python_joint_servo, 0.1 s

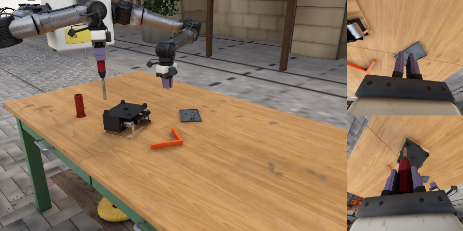R joints 87 30 -78 111 91 -100 13, 460 -84 1105, 0 0 -100, -93 37 0, 30. L joints 65 56 -85 120 69 -84 76, 422 255 912, 2 3 -100, -20 98 2, 11. Torso joints 370. Base. Camera 1633 -539 1363, -76 52 -39, 57 82 -2
right.servo_j([1.525, 0.522, -1.369, 1.938, 1.594, -1.754, 0.222])
right.gripper.move(0.030)
left.servo_j([1.141, 0.982, -1.486, 2.095, 1.203, -1.470, 1.327])
left.gripper.move(0.011)
torso.move(0.370)
base.move(0.000, 0.000, 0.000)

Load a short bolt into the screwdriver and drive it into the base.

right.servo_j([1.526, 0.522, -1.368, 1.937, 1.595, -1.755, 0.221])
right.gripper.move(0.000)
left.servo_j([1.112, 0.985, -1.464, 1.960, 1.170, -1.432, 1.430])
